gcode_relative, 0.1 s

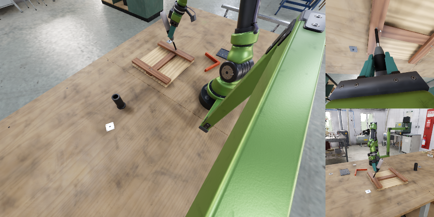R 432 -171 139, 27 9 -96, -35 94 -1, 32. Camera 19 449 527, 29 -37 -88, -79 -61 0

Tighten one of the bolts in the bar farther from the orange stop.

G91 G1 X2.2 Y0.9 Z-0.4 A-0.4 B1.3 C0.0 S22.2
